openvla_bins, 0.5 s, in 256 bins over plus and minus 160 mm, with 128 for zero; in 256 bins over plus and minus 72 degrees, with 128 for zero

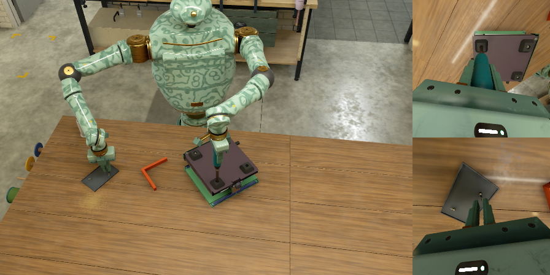R -449 141 1716, 3 68 73, 99 -13 7, 9. L 45 73 1454, 2 68 73, -31 -69 66, 31. Base. Camera 1385, -3 -68 -73

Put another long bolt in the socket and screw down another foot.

128 128 128 128 128 128 22 128 130 130 128 128 128 50 128 128 128
